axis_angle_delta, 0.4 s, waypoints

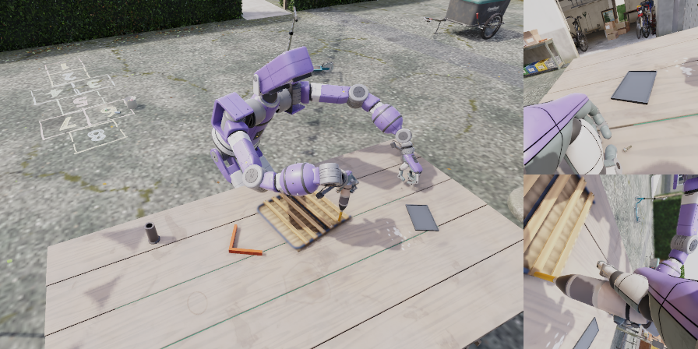R 657 -63 190, 63 43 -64, -68 71 -19, 0, tips 71 93 78, 21 34 81, 5 36 71, -12 43 47. L 697 324 28, -2 -31 -95, -100 7 0, 4, tips 18 -33 106, 18 -61 108, 6 -43 74, -10 -40 66. Base. Camera 1062 -961 1063, -55 53 -64, 70 72 -1

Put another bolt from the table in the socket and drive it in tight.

right position: -0.4 0.0 0.1; rotation: -0.98 -0.14 0.11 0.3; thumb: -0.7 0.3 0.2; index: 0.0 -0.1 -0.6; middle: 0.1 0.2 -0.7; ring: 0.0 0.3 0.0
left position: 0.0 0.0 0.0; gripper: 0.3; thumb: 0.0 0.0 0.0; index: 0.0 0.0 0.0; middle: 0.0 0.0 0.0; ring: 0.0 0.0 0.0
